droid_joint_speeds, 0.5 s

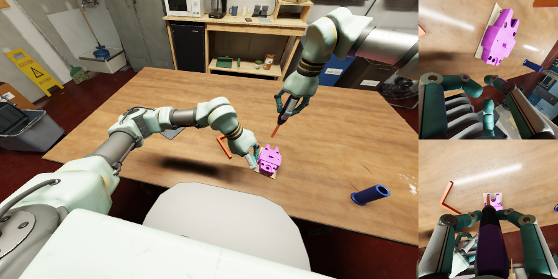R joints 109 30 -102 86 -109 109 -27, 549 -169 225, 0 0 -100, -70 -72 0, 26, tips 0 -20 145, 19 12 145, -18 11 145. L joints 68 21 -73 116 -129 82 21, 406 -90 111, 0 -60 -80, 71 -56 43, 10, tips 0 -1 147, 16 -10 108, -17 -10 108. Torso joints 293. Base. Camera 101 16 562, 61 14 -78, 22 -98 0

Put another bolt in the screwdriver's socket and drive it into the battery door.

[-0.21, -0.03, -0.02, -0.08, -0.07, -0.19, 0.04, 0.92, 0.000, 0.000, 0.000, 0.000, 0.000, 0.000, 0.000, 0.000, 0.000, 0.00, 0.00, 0.00, 0.00, 0.00, 0.00, 0.00, 0.93, 0.000, 0.000, 0.000, 0.000, 0.000, 0.000, 0.000, 0.000, 0.000, 0.000, 0.000, 0.000, 0.000]
